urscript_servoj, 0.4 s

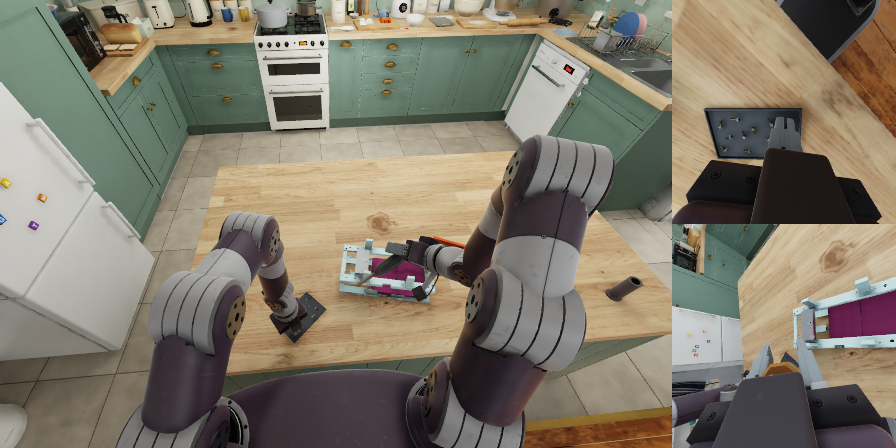R joints 26 29 17 131 -62 -51 52, 445 -207 303, 66 44 -61, -2 -80 -60, 35. L joints -15 56 38 87 -93 -5 -41, 361 91 33, -4 -7 -100, -53 85 -4, 2. Torso joints 822. Base. Camera 20 -9 934, 64 -6 -76, -9 -100 0
servoj([0.4545, 0.5008, 0.3038, 2.2859, -1.0818, -0.8891, 0.9161]) # right
rq_move(159) # right
servoj([-0.2539, 0.9827, 0.6576, 1.5189, -1.6212, -0.0897, -0.7128]) # left
rq_move(250) # left
set_torso([0.822])
set_base([0.000, 0.000, 0.0000])

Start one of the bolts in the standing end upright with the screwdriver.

servoj([0.2241, 0.6378, 0.4475, 2.2099, -0.7457, -1.0130, 0.7372]) # right
rq_move(185) # right
servoj([-0.1801, 0.8897, 0.8777, 1.2963, -1.7926, -0.2817, -1.1794]) # left
rq_move(255) # left
set_base([0.000, 0.000, -0.0001])
